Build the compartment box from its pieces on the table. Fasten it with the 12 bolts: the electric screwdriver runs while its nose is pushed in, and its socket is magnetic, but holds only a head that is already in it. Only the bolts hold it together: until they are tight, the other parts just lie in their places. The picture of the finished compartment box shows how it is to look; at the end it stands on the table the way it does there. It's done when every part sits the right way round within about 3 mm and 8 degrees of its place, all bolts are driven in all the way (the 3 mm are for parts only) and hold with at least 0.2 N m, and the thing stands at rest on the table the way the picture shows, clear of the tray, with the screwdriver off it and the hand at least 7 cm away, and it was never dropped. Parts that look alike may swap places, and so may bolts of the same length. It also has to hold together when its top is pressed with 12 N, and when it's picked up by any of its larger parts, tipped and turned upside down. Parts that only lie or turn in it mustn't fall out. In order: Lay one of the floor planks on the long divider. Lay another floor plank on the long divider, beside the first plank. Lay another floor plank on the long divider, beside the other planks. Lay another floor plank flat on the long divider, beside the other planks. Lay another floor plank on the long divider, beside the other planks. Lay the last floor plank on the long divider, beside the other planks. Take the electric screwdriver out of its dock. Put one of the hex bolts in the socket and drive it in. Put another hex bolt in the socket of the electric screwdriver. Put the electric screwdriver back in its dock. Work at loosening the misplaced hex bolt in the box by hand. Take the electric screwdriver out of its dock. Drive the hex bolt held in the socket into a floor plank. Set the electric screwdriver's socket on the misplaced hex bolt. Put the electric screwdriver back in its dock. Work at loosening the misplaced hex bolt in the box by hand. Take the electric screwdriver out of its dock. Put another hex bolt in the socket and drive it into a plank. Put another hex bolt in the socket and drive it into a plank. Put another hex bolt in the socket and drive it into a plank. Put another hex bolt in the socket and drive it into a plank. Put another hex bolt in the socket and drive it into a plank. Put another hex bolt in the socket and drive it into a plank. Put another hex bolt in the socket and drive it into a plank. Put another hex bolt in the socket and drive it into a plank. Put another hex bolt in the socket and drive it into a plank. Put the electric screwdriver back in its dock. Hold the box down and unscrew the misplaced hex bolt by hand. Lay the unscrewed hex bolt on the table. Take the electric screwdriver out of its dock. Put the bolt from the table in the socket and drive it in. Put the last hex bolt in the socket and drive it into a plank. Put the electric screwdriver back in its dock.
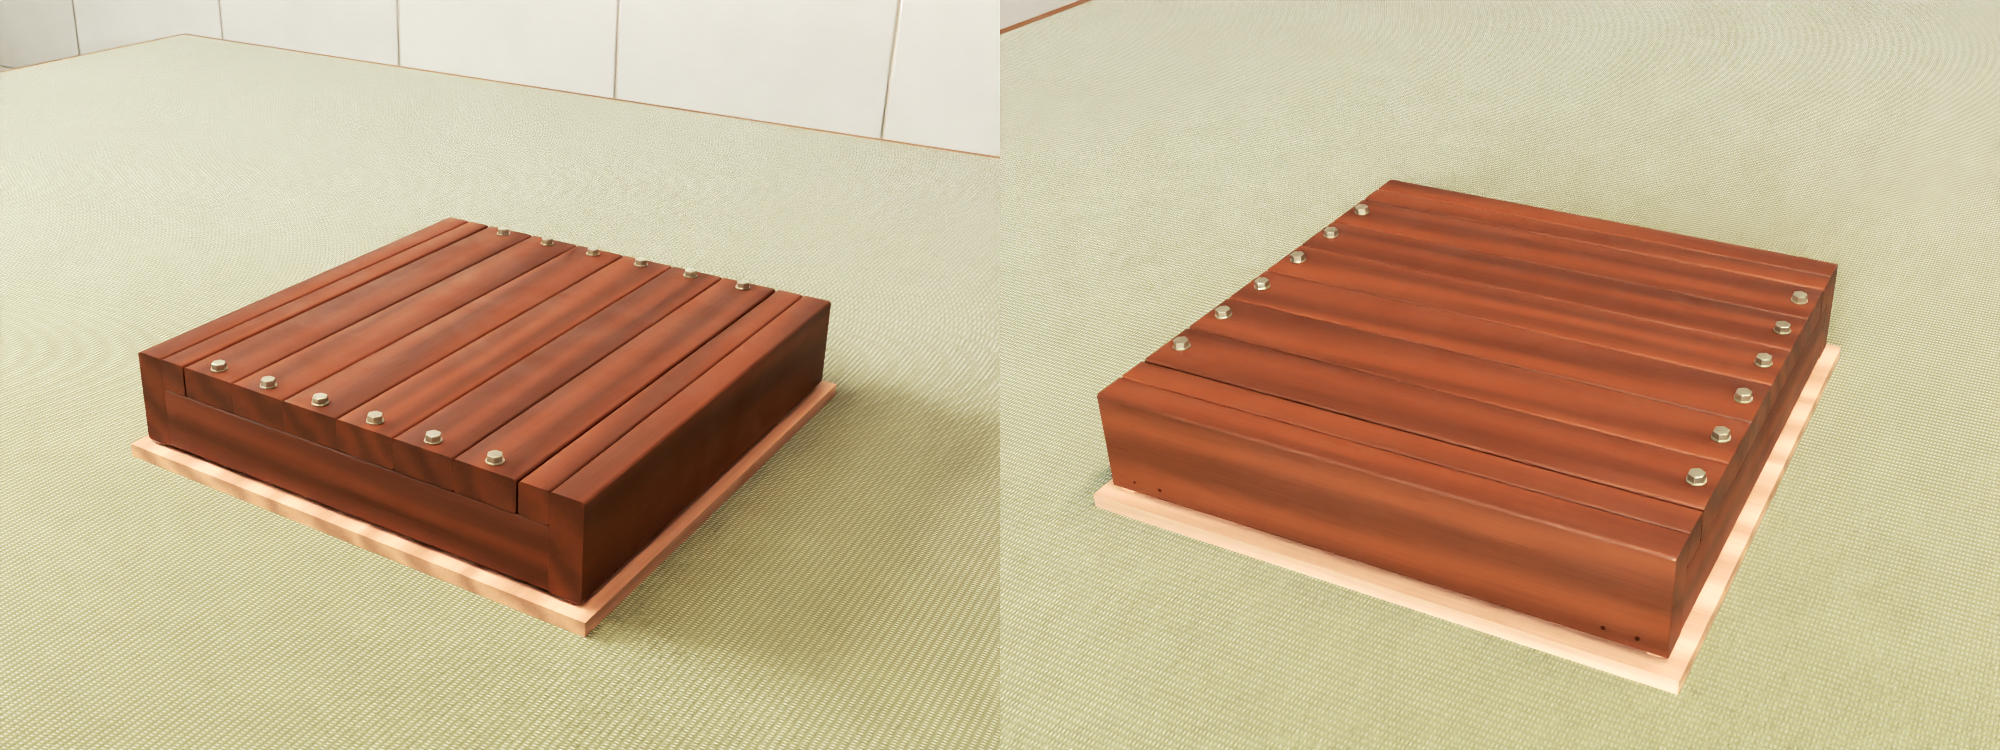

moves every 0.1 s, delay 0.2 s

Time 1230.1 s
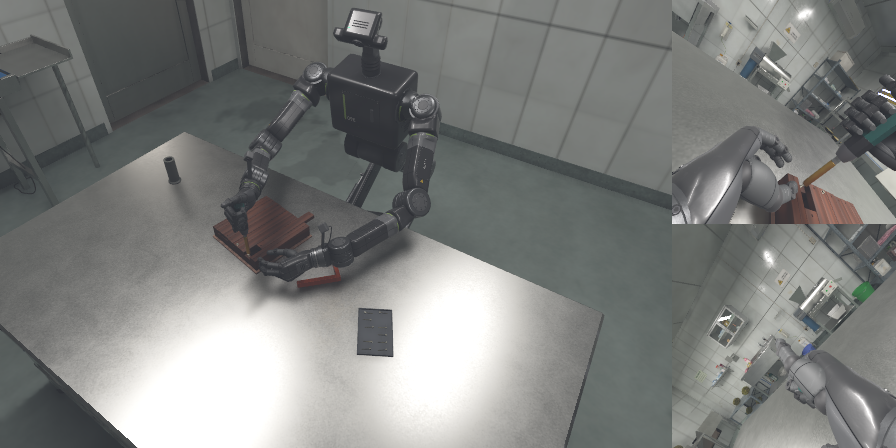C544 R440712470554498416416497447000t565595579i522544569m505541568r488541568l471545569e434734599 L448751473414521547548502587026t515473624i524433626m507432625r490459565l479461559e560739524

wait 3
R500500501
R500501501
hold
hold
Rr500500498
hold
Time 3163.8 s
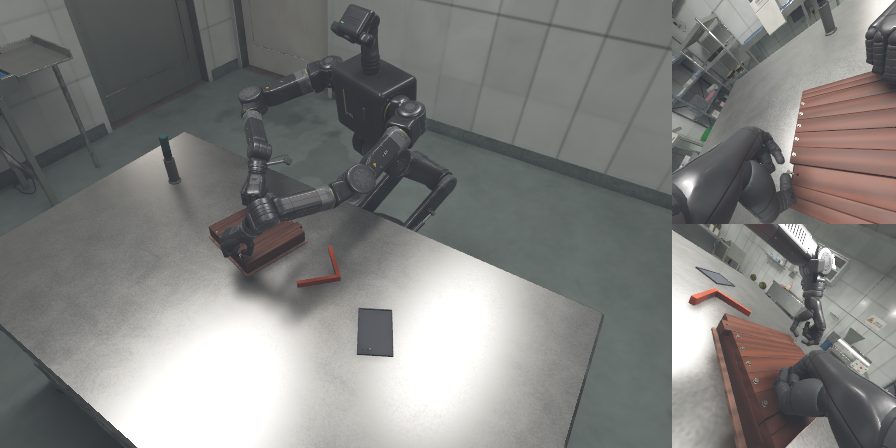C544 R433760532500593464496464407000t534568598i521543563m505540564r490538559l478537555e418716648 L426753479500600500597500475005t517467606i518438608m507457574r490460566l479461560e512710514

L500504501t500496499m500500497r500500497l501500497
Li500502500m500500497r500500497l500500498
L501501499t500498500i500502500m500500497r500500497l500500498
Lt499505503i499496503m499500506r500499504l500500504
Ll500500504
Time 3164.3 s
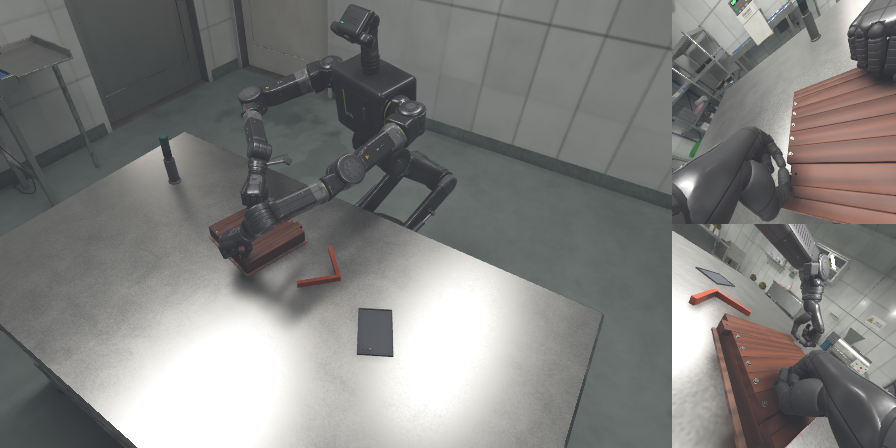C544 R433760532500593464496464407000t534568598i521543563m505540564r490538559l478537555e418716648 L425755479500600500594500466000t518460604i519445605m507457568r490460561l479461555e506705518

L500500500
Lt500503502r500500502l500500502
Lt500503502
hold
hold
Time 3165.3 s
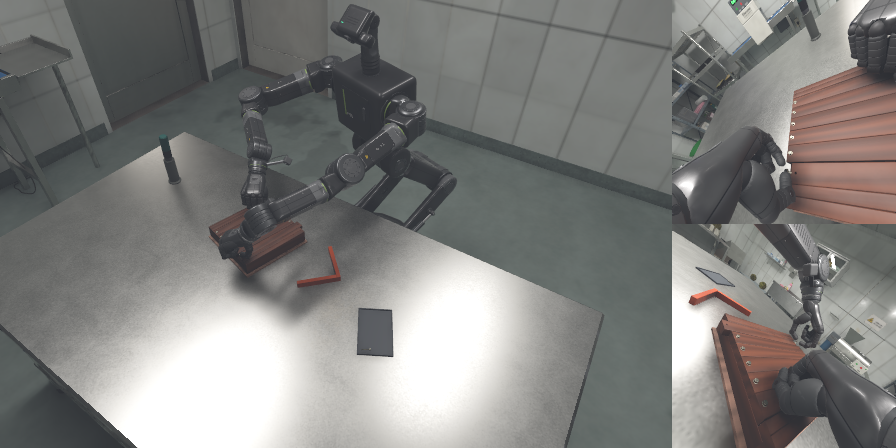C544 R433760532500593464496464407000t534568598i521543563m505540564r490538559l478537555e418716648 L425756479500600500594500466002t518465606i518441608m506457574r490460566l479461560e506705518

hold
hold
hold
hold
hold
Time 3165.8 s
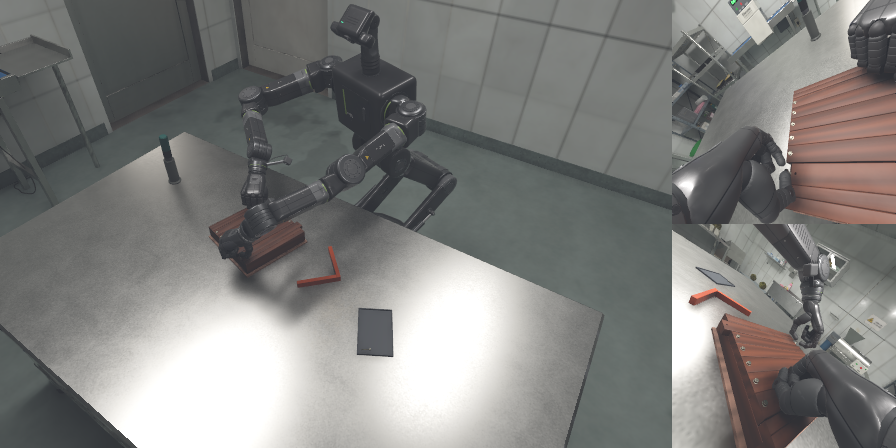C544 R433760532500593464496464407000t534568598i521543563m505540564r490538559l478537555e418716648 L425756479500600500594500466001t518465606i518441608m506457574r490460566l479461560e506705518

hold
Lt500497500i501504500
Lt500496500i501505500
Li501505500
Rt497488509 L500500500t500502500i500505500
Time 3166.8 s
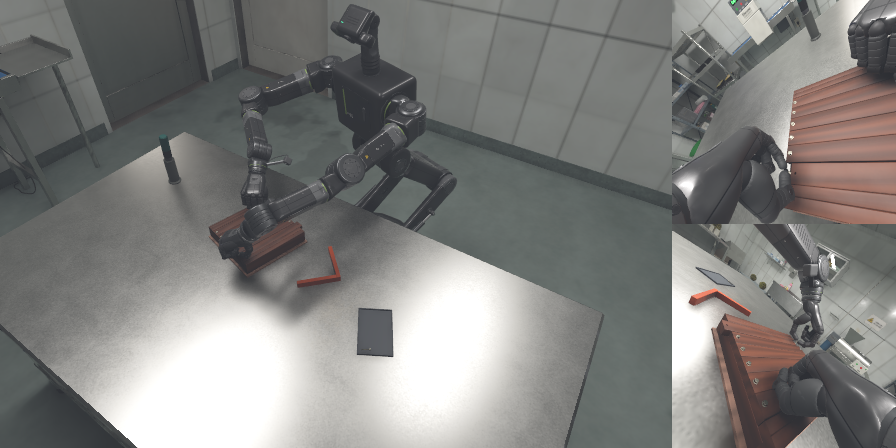C544 R434760532500593464496464407000t534568598i521543563m505540564r490538559l478537555e418716648 L425756479500600500594500466000t517464606i519446607m506457574r490460566l479461559e506705518

Lt501495498i501505498m500500497r500500497l501499498
Lt501494497m500500497r500500497l501499498
Rt498489510 Lt501493497i501506497m500500497r500500497l500499498
Lm500500497l500500498
Lm500500497r500499497l500500498
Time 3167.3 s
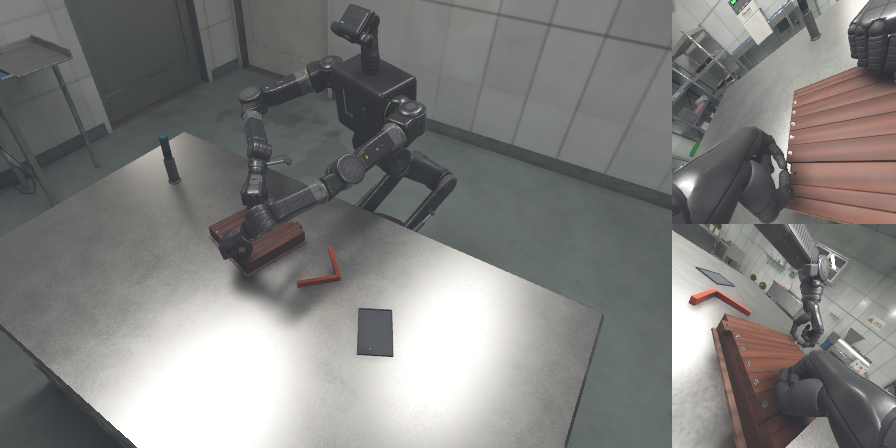C544 R434760532500593464496464407000t534568598i521543563m505540564r490538559l478537555e418716648 L425756479500600500594500466000t518463606i519446608m507457569r490460561l479460555e506705518

Li501507496m500500497l500499498
Rt498489509 Lm500499498
Lm500499498r500499499l500499499
Lm500499499l500499499
L500500500499496500500r500499499
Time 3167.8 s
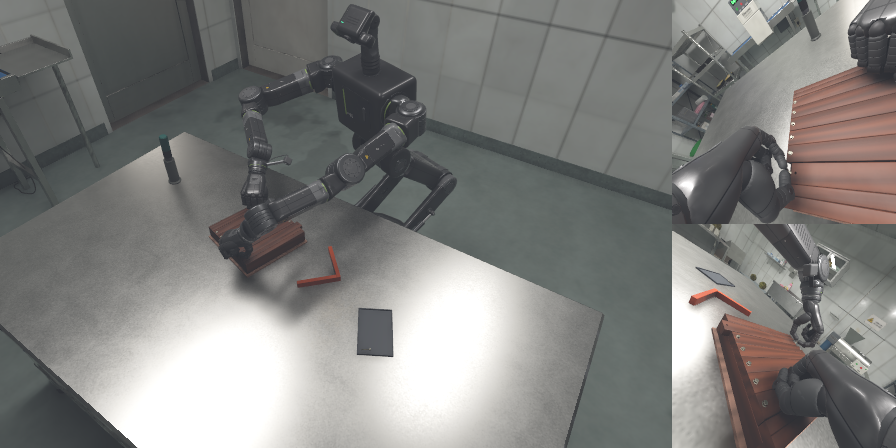C544 R434760532500593464496464407000t534568598i521543563m505540564r490538559l478537555e418716648 L425756479500600500594500466000t518463606i520446608m507456564r490459557l478459552e506705518

L500500500499489500500r500499499
L501500500500483500500
L500500500501481500500
L500500500500481500500e520510490
L500500501500481501500
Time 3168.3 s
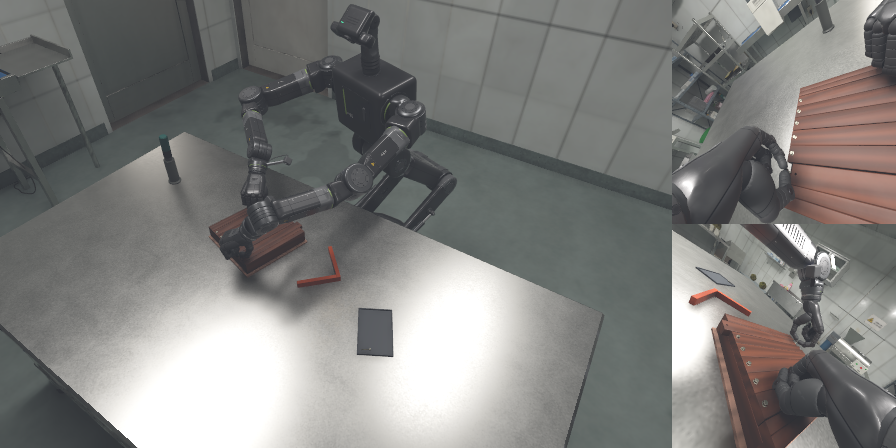C544 R434760532500593464496464407000t534568598i521543563m505540564r490538559l478537555e418716648 L425756479500600499598499479000t518463606i520447608m507455563r490457556l478458551e513712514

L500500501500482501500t501492496
L500500501501481500500i500505497
L500500501500481500500
L500500501500481500500
L500500501500481500500
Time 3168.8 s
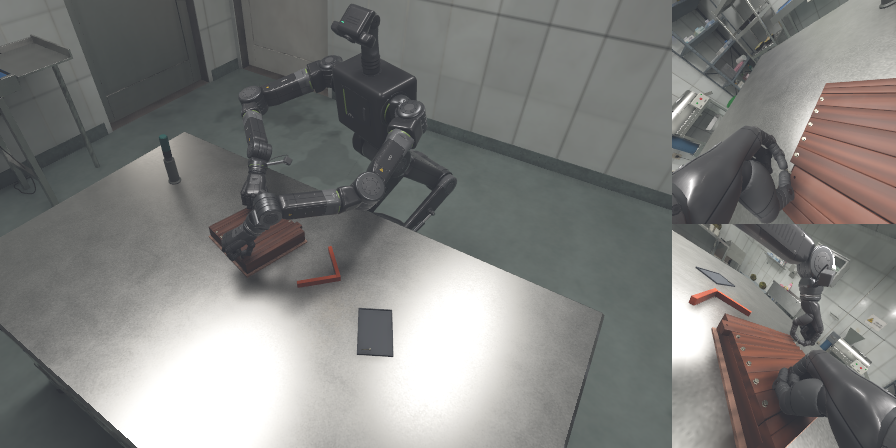C544 R434760532500593464496464407000t534568598i521543563m505540564r490538559l478537555e418716648 L426756479500600500599500512000t517463607i520447607m507455563r490457556l478458551e521716510

L500500501500481500500
L500500501500481500500
L499500501500481499500
L499500501500481499500
L499500501500481500500
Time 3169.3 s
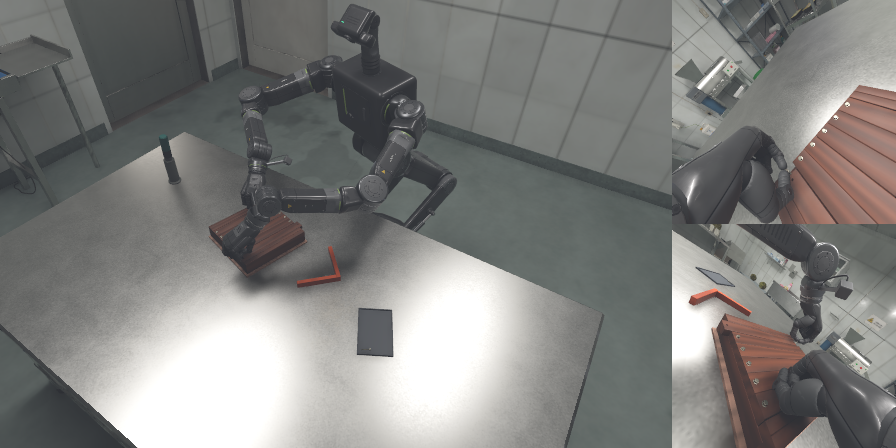C544 R434760532500593464496464407000t534568598i521543563m505540564r490538559l478537555e418716648 L426755479500600499590501545000t517463606i519447608m507455563r490457556l478458551e524718509

L499500501500481500500
Rt499489509 L499500501500481500500
L499500501500482499500e490496505
L499500501500481499500
L499500500500481499500
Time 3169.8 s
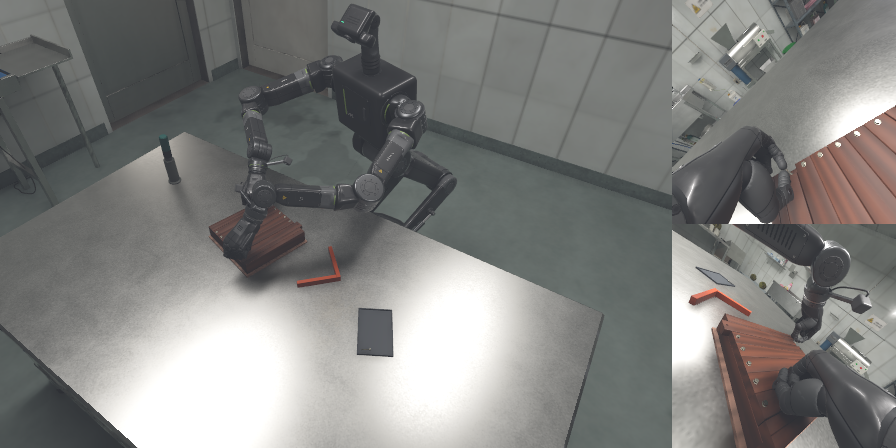C544 R433760532500593464496464407000t534568598i521543563m505540564r490538559l478537555e418716648 L427755479500600500570501572000t516463606i519447608m507455563r490457556l478458551e521718511

L499500501500481500500
L499500501500481500500
L499500500500481499500
L499500500500481499500t502493496
L500500500500481499500
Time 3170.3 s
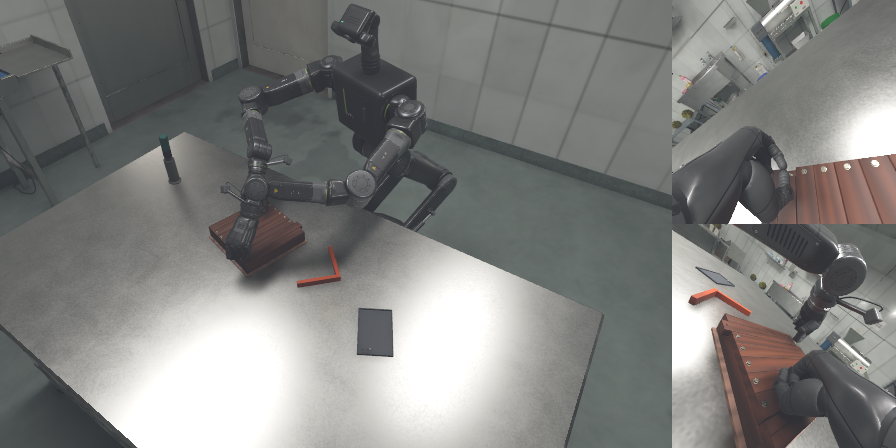C544 R433760532500593464495464407000t534568598i521543563m505540564r490538559l478537555e418716648 L427755479499600500542501591000t517463606i519447608m507455563r490457556l478458551e515717514

L500500500500481499500
Rt498489509 L500500500500481499500
L500500501500481500500
L500500500500481500500
L500500500500481500500
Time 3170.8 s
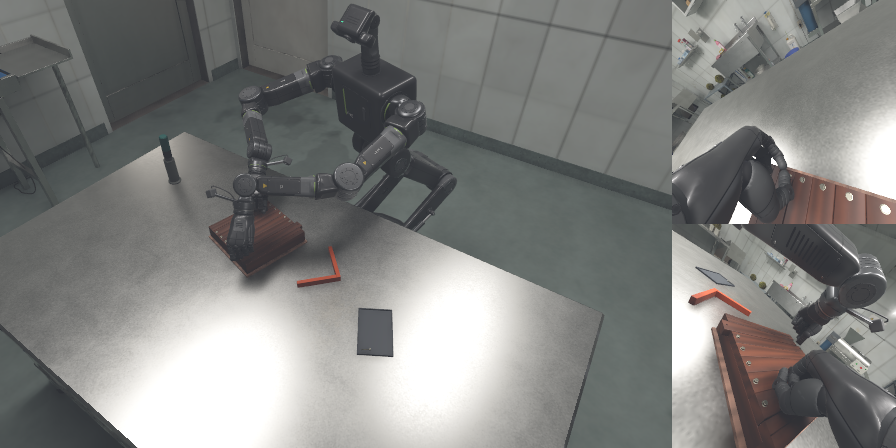C544 R433760532500593464495464407000t534568598i521543563m505540564r490538559l478537555e418716648 L427756479500600500510500600000t517463606i519447608m507455563r490457556l478458551e506715521

L500500500500481500500
L500500501500485500500
hold
hold
hold
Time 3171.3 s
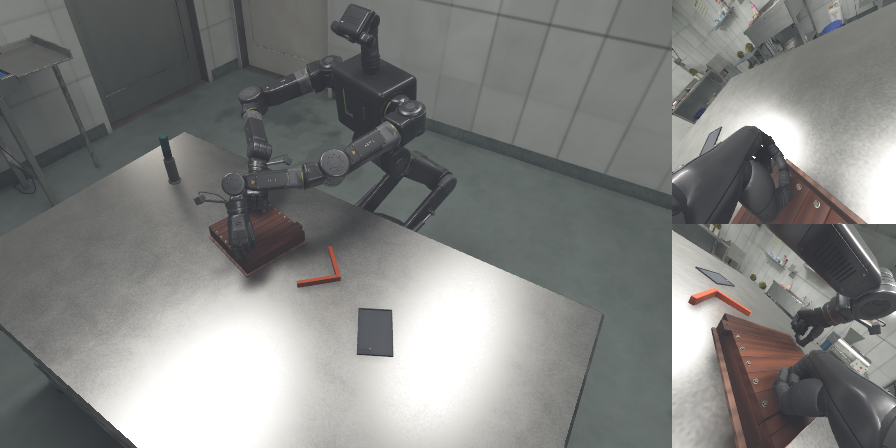C544 R433760532500593464495464407000t534568598i521543563m505540564r490538559l478537555e418716648 L427756480500600500480500598000t517463606i519447608m507455563r490457556l478458551e495709531

hold
hold
hold
L501499500
hold
L500498500
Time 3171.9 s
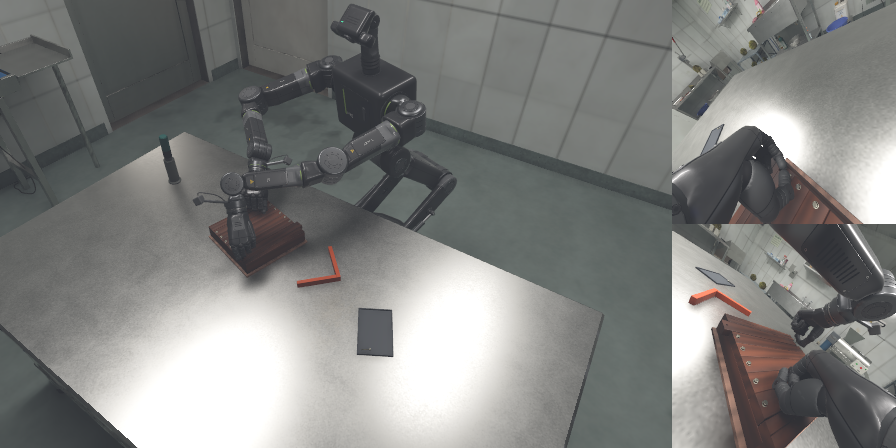C544 R433760532500593464496464407000t534568598i521543563m505540564r490538559l478537555e418716648 L427756480500600500476500597000t517463606i519446608m507455563r490457556l478458551e495708531

L500497500
L500496500
Li501507496
Lt500495498
Lt500495498i501505497
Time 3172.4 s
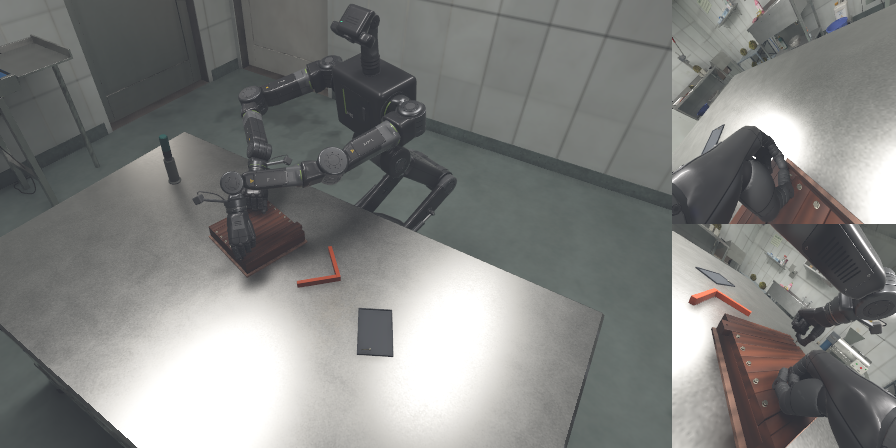C544 R433760532500593464495464407000t534568598i521543563m505540564r490538559l478537555e418716648 L427755480500600500476500597000t518460605i519449607m507455563r490457556l478458551e495708531

hold
Li501506497
Lt501495498
hold
Lt501494498
hold
Rt497489509 L500499500500501500500i501505497
L500497499500505500500t500499499i500500498m500501503r500501502l501502502
L500496499500511500500t500506500i499492500m500501507r500502506l501502506
L501496499500518500500t500509502i499489500r500502509
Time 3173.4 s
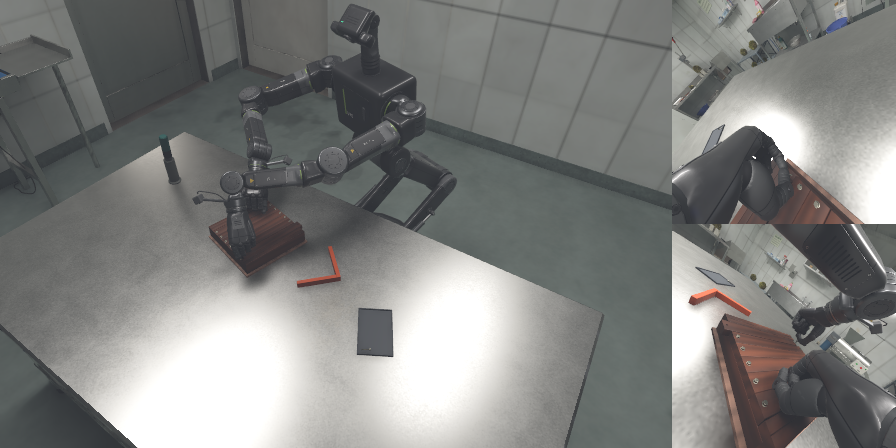C544 R433760532500593464495464407000t534568598i521543563m505540564r490538559l478537555e418716648 L427754480500600500477500597000t518460606i519449608m507455563r490457556l478458551e495708531

L501497499500524500500t500508502i499491501m500500504l500501503
L501498499500530500500t500504500m500500502r500500504l500500502
L500499500501533500500m500500505l500500502
Rt498489509 L500500500501535500500l500500502
L500499500500534500500
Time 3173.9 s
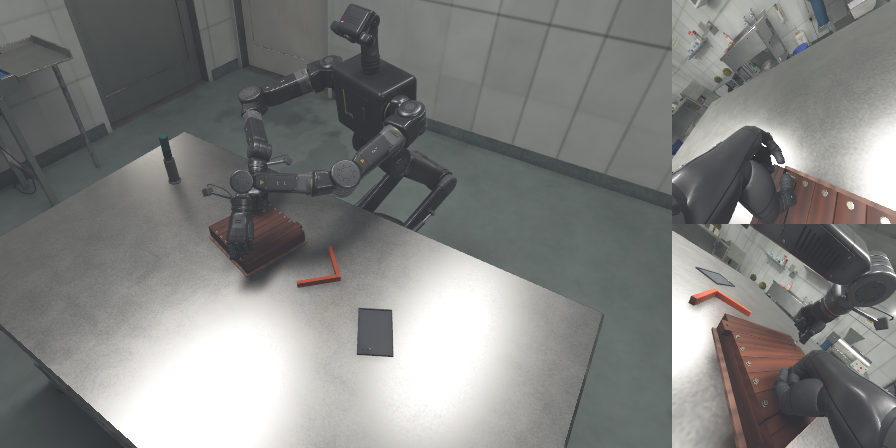C544 R434760532500593464495464407000t534568598i521543563m505540564r490538559l478537555e418716648 L427753479500600499505501600006t518468607i518438608m507456570r490460565l479460557e506714520

L500499500500534500500l500501501e525503483
L500499500500535501500
L500500499501535501500
L500500499501534500500
L499499500500534500500
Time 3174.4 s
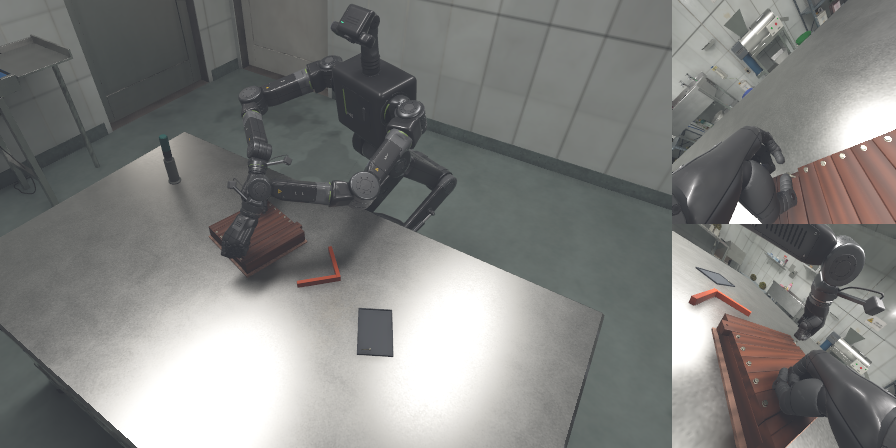C544 R433760532500593464496464407000t534568598i521543563m505540564r490538559l478537555e418716648 L426752479500600499567500574007t518468606i518437608m507456575r490460566l479461559e519717511

L500499500500534500500
L500499499500535500500
L500499499500533500500
L500499500500531501500
L500499500500527500500
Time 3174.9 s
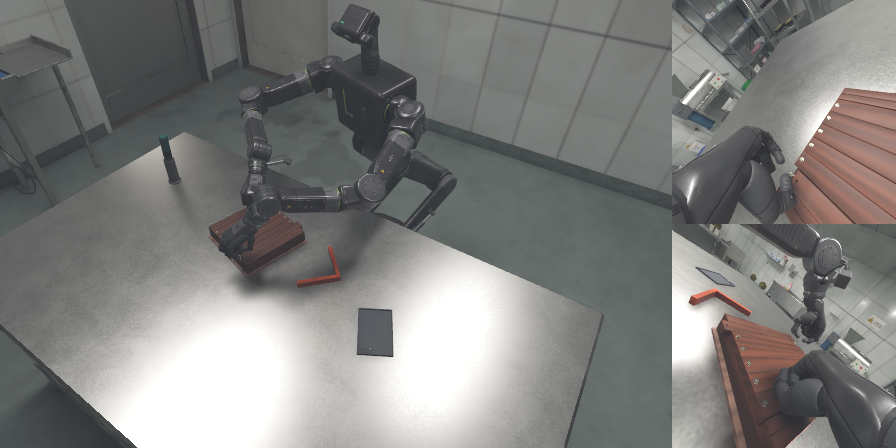C544 R433760532500593464496464407000t534568598i521543563m505540564r490538559l478537555e418716648 L426753479501600500596499528007t518468606i518437608m507456575r490460566l479461559e522716510

L500499500500520500500
L500500501500513500500
L500500501500506500500
hold
L500499500
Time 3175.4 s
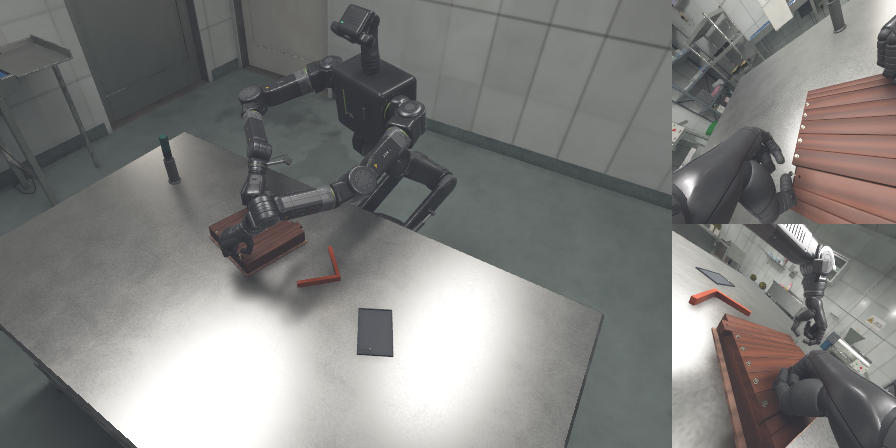C544 R433760532500593464496464407000t534568598i521543563m505540564r490538559l478537555e418716648 L425752479500600500598500481007t518468606i518437608m507456575r490460566l479461559e514711513

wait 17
Rt499489509
hold
hold
hold
hold
Rt498489510
hold
hold
Rt498489509
hold
hold
hold
hold
hold
hold
hold
L500501500500502500500t500497500i500502500
L500502500500507500500t500498499i500503499m500500499r500500499
L499504501500510500500t500495499i500505498m500500497r500500497l500499498
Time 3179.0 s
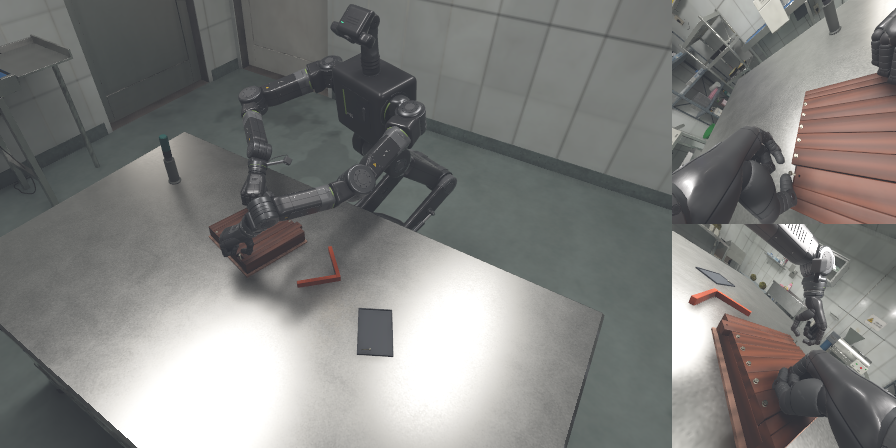C544 R433760532500593464496464407000t534568598i521543563m505540564r490538559l478537555e418716648 L425752479500600500598500479007t518468606i518437608m507456575r490460566l479461559e514711513

L499504501500509500500t500494498i501506497l501500497
L500504501500506500500i501505498m500500497r500500497l501499497
Rt498488509 L501503500t501496499i501504499m500500497r500500497l501499498
L501502500m500500497r500500497l500500498
L501501500500501500500t500504503i499496503m500500502r500500504l500501504
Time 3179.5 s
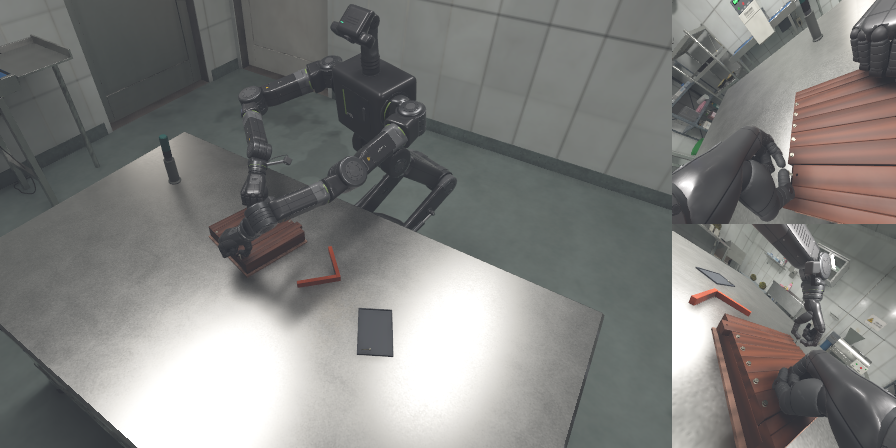C544 R433760532500593464496464407000t534568598i521543563m505540564r490538559l478537555e418716648 L425755480500600500594500466000t518461604i519445605m507456571r490460562l479460556e507706517

L500501500m499500505
L500500500t499504502
hold
Lm500500501
Rt498488510
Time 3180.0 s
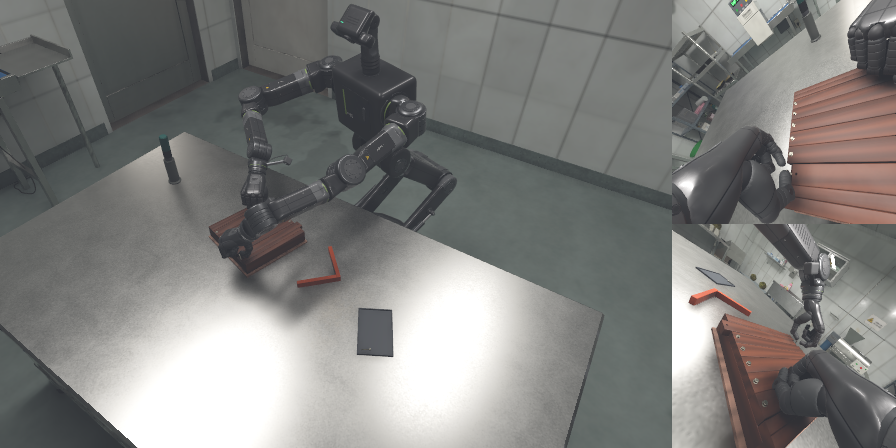C544 R433760532500593464496464407000t534568598i521543563m505540564r490538559l478537555e418716648 L425755479500600500594500465000t518464606i518441608m506457574r490460566l479461560e506705518

hold
hold
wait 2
L500500500
hold
L500500500
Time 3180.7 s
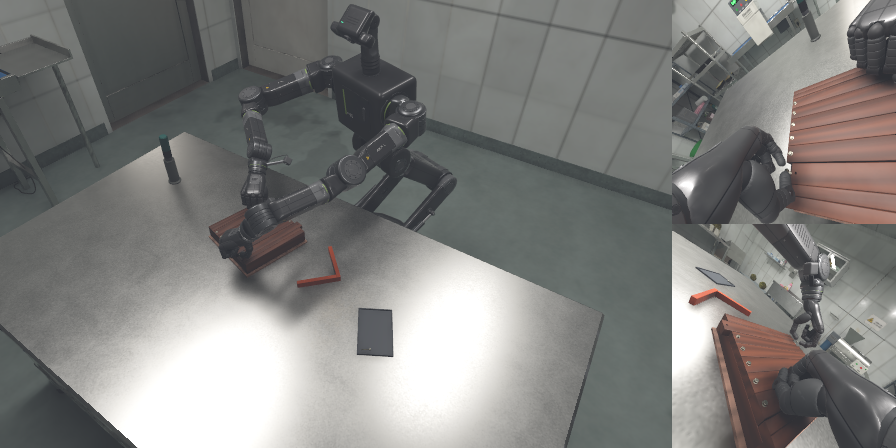C544 R433760532500593464496464407000t534568598i521543563m505540564r490538559l478537555e418716648 L425755479500600500594500465001t518465607i518441608m506457574r490460566l479461560e506705518

hold
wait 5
Lt500496500i500505500
Lt500495500
Li501505500
Lt500501499i500501499
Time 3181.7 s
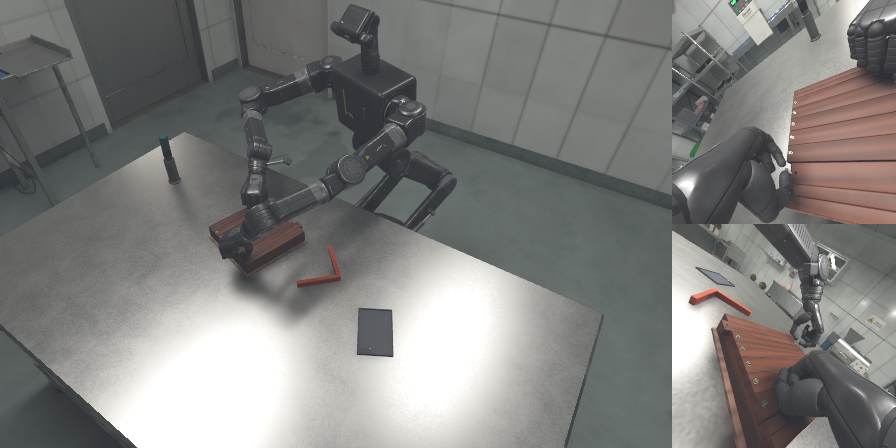C544 R433760532500593464496464407000t534568598i521543563m505540564r490538559l478537555e418716648 L425755479500600500594500465000t517463607i518443608m506457574r490460566l479461560e506705518

Lt500499498i500502498m500500499r500500499l500500499
Lt501497498i501504498m500500497r500500497l500500498
Lt501496498i501505498l500500497
Lt501495498m500500497r500500497
Lt501494497i501505497m500500497r500500497l501500497
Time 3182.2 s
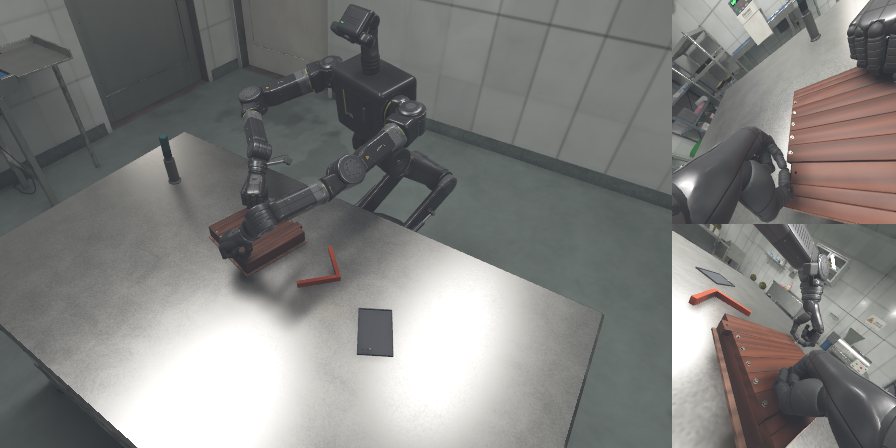C544 R433760532500593464496464407000t534568598i521543563m505540564r490538559l478537555e418716648 L425755479500600500594500465000t518462606i519446608m506457572r490460564l479461558e506705518

Lt501493497i501506497m500500497
Lt501493496i501507496m500500497r499500497l501499498
Lm500500497l500499498
Lm500500497r500499497l500500498
Lm500500497l500500498
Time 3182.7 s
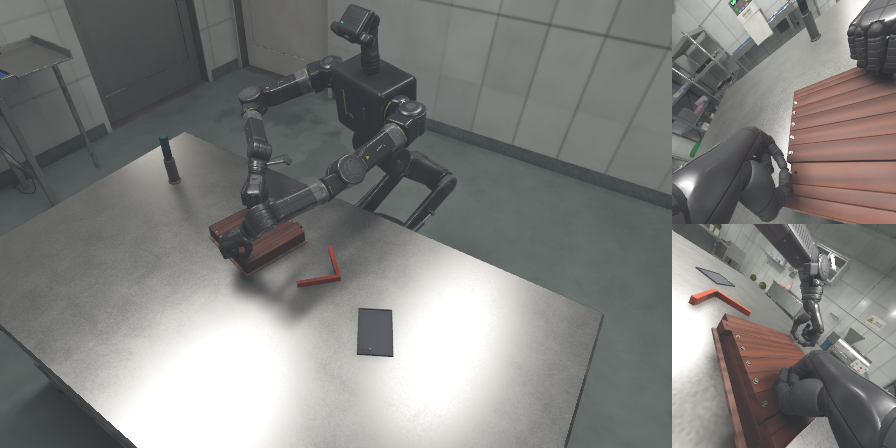C544 R433760532500593464496464407000t534568598i521543563m505540564r490538559l478537555e418716648 L425755479500600500594500465000t518462606i519446608m506457568r490460560l479460554e506705518

L500500500500494500500r500499498l500499498
L500500500500487500500m500499498
L501500500500482500500r499499499
L501500500500481500500m500499499l500499499
L500501501500481500500r500499499e519510491
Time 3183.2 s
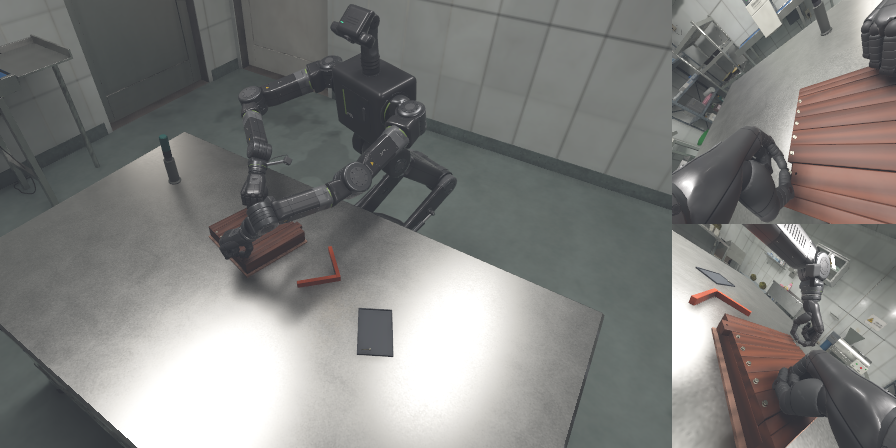C544 R433760532500593464496464407000t534568598i521543563m505540564r490538559l478537555e418716648 L425755479500600500597500477000t518462606i519447608m506456564r490459557l479459552e511710515

L500501501500481500500r500499499
L500501502500481500500
L500500501500482500500
L500500501500482500500
L500500501500481500500
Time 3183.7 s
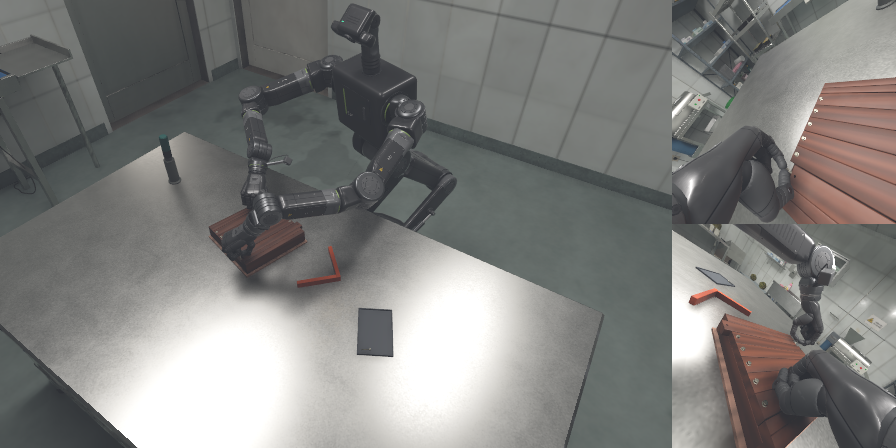C544 R434760532500593464496464407000t534568598i521543563m505540564r490538559l478537555e418716648 L426755479500600499599500511000t517462606i519447608m506455563r490457556l478458551e520716510

L500500501500481500500
L499500501500481500500
L499500501500481500500
L499500502500481500500
L499500501500481500500t501492496
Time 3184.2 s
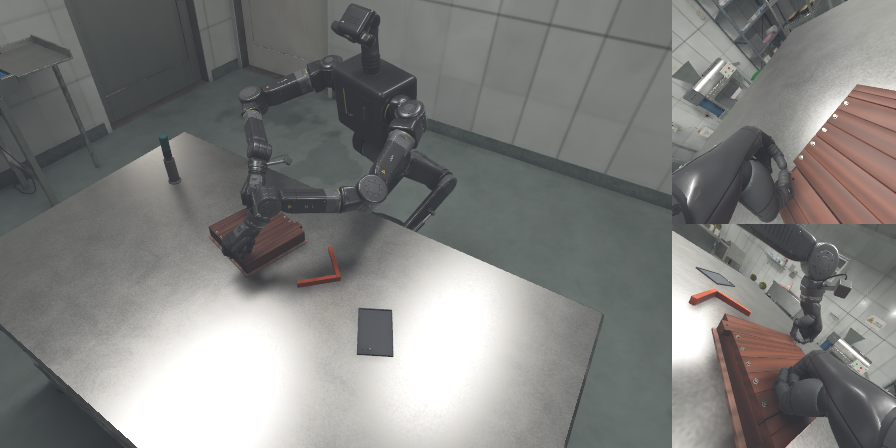C544 R433760532500593464496464407000t534568598i521543563m505540564r490538559l478537555e418716648 L426755479500600500590500543000t517462606i519447608m506455563r490457556l478458551e523718509

L499500501500481499500
L499500501500481499500
L499500501500481500500
L499500501500482500500e491497504
L499500501500481500500
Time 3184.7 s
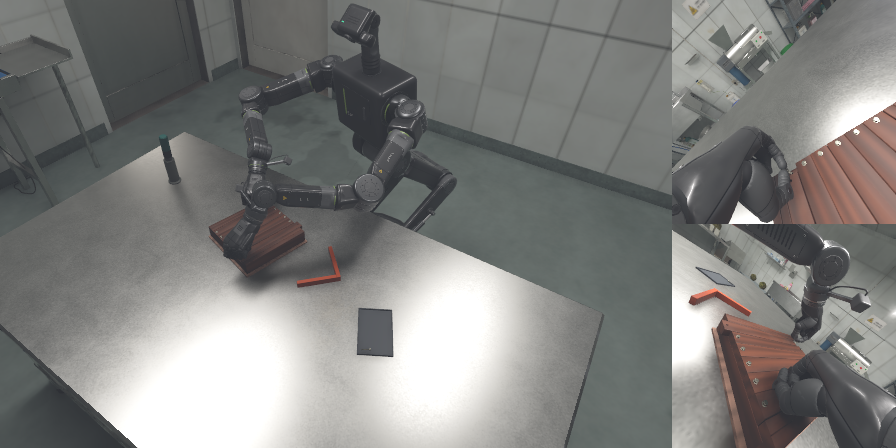C544 R433760532500593464496464407000t534568598i521543563m505540564r490538559l478537555e418716648 L427755479500600500571500570000t516462606i519447608m506455563r490457556l478458551e521719511

L499500501500481499500
L498500501500481499500
L498500501500481499500t503492496
L499500501500481500500
L499500501500481500500
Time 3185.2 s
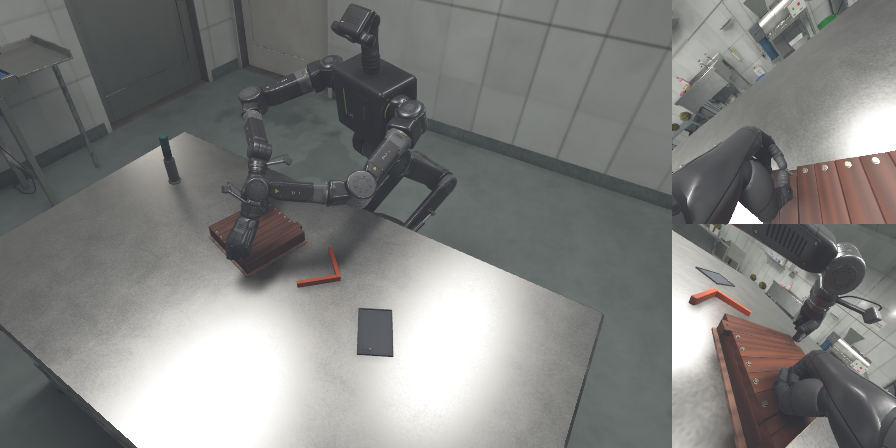C544 R433760532500593464496464407000t534568598i521543563m505540564r490538559l478537555e418716648 L427755479500600500547500588000t516462606i519447608m506455563r490457556l478458551e516718514

L499500500500481499500
L499500500500481499500
L499500501500481499500
L499500501500481500500
L499500500501481500500
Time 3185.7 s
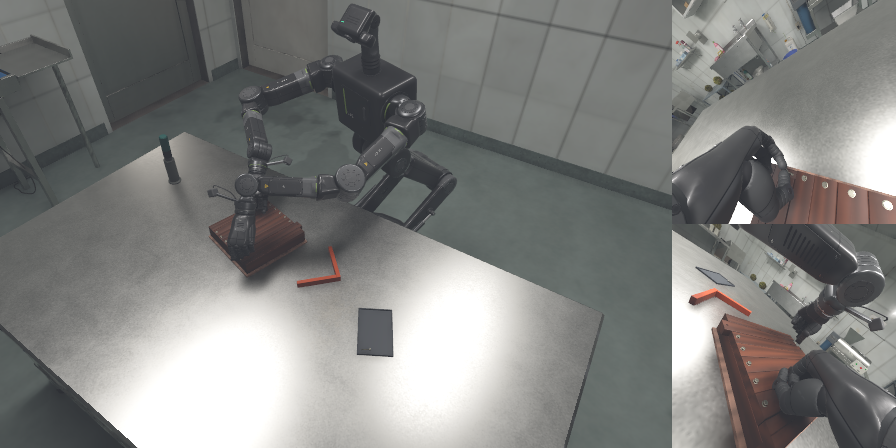C544 R433760532500593464495464407000t534568598i521543563m505540564r490538559l478537555e418716648 L427755479500600500512500599000t517462607i519447608m506455563r490457556l478458551e508716519

L499500500501481500500
L499500500500481499500
Rt498487510 L500500500500486499500
hold
L500501500
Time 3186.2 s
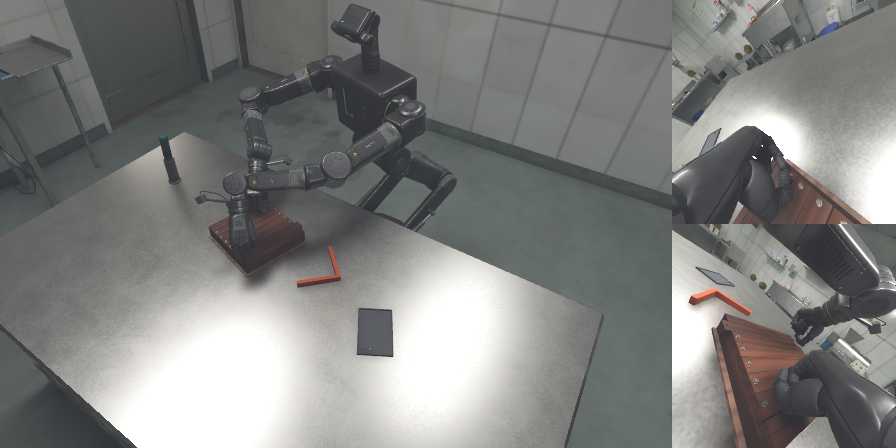C544 R433760532500593464495464407000t534568598i521543563m505540564r490538559l478537555e418716648 L427755480500600500478500598000t517462607i519446608m506455563r490457556l478458551e497710528

hold
hold
hold
L500500500
L500499500
hold
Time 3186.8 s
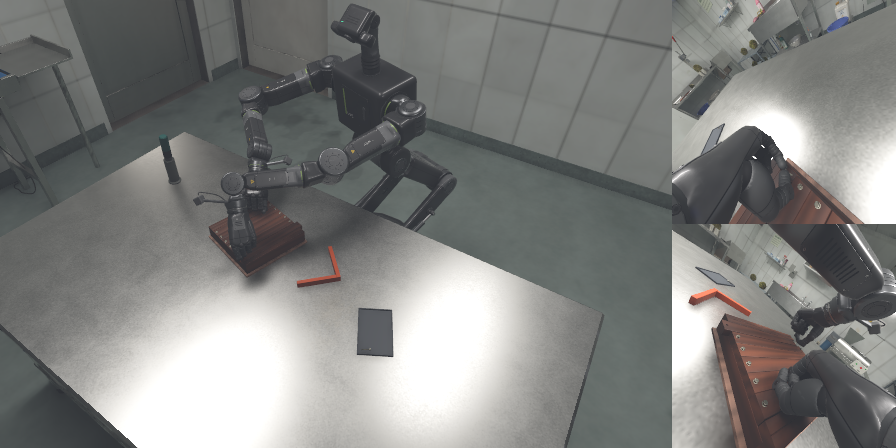C544 R433760532500593464495464407000t534568598i521543563m505540564r490538559l478537555e418716648 L427755480500600500476500597000t517462607i519446608m506455563r490457556l478458551e495709531

L500498500
hold
L500497500
hold
hold
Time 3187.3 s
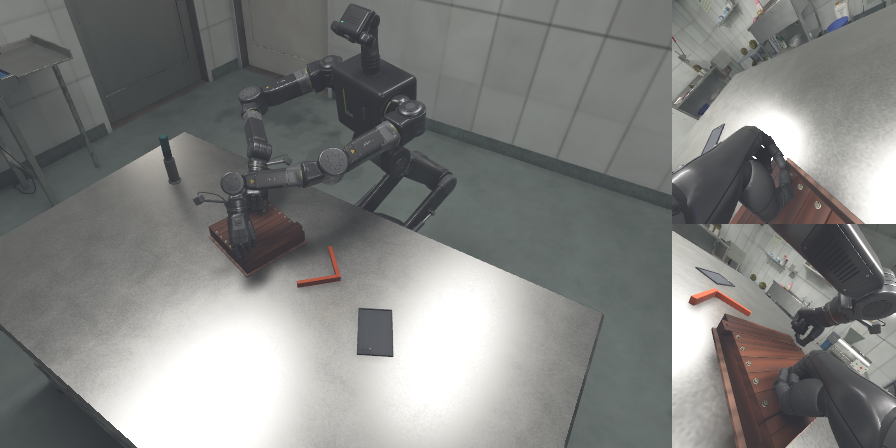C544 R433760532500593464495464407000t534568598i521543563m505540564r490538559l478537555e418716648 L427755480500600500476500597000t518462607i519446608m506455563r490457556l478458551e495708531

Lt500494497
hold
hold
Li501505498
hold
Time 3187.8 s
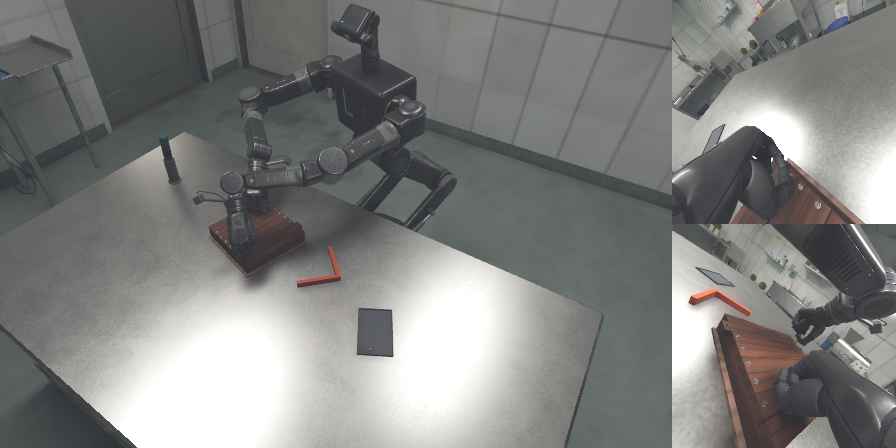C544 R433760532500593464495464407000t534568598i521543563m505540564r490538559l478537555e418716648 L427755480500600500476500597000t518459605i519449606m506455563r490457556l478458551e495708531

hold
Rt499488510 Lt501494497
Li501506497
L500498500500502500500t500496498i500503498m500500501r500500501l500500501
L500496500500506500500t500502500i499496500m500501505r500501504l501501503
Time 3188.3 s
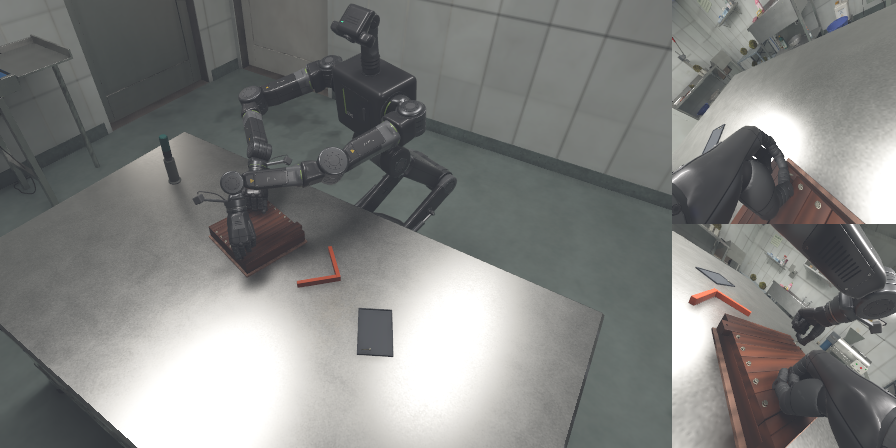C544 R433760532500593464495464407000t534568598i521543563m505540564r490538559l478537555e418716648 L427755480500600500476500597000t518459606i520449607m506455563r490457556l478458551e495708531

L501496500500513500500t500508501i499490501m500501509r500502508l501502507
L501496500500520500500t500509502i499490501m500501506r500501505l500501504
L501497499500527500500t500507501
Rt498487509 L500498499500531500500t500503500i499497500m500500502r500500502l500500502
L500500499501534500500t500501499m500500504l500500502
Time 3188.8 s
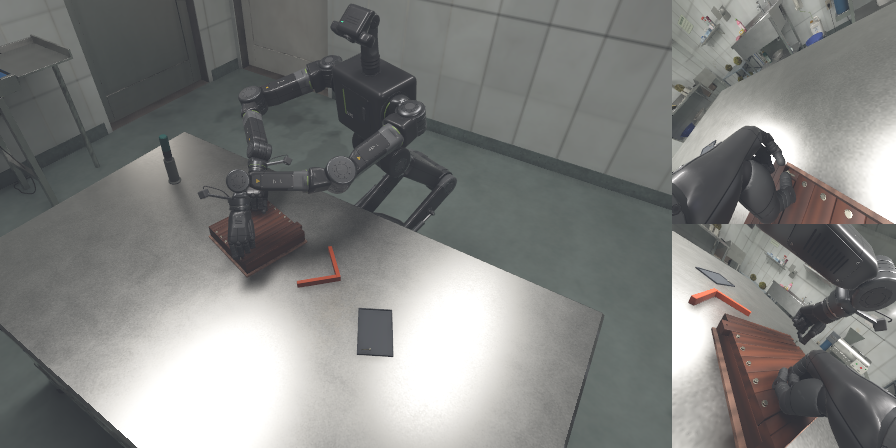C544 R433760532500593464495464407000t534568598i521543563m505540564r490538559l478537555e418716648 L427753480500600500498500600004t518467607i518439608m506457571r490459562l478460556e501712525

L499499500501535501500m500500502r500500502
L500499500500535501500m500500502r500500502l500500501e527505481
L500499500500535500500r500501502l501501502
Rt498488510 L500499499501534500500
L499499500501534500500
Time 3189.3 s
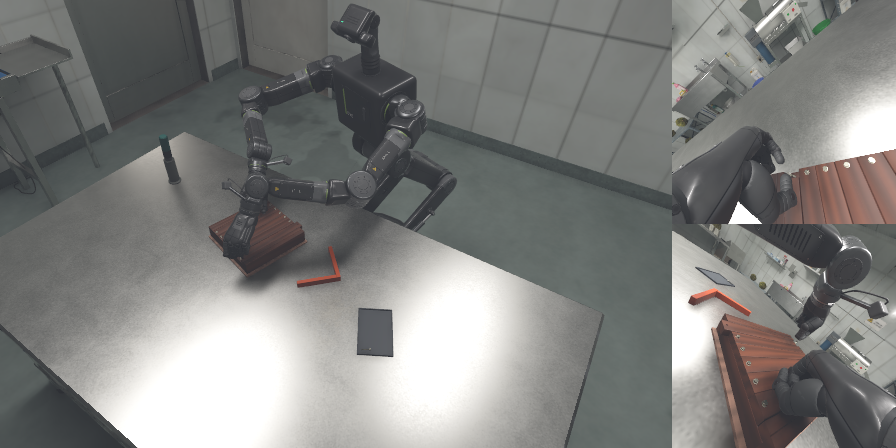C544 R433760532500593464495464407000t534568598i521542563m505540564r490538559l478537555e418716648 L427752479500600499556500583007t518469606i518437608m506457574r490459565l478460559e516718514

L499499500500534501500
L499499500500534501500
L500499499500535500500
L500499499500535500500
L500499500500533501500
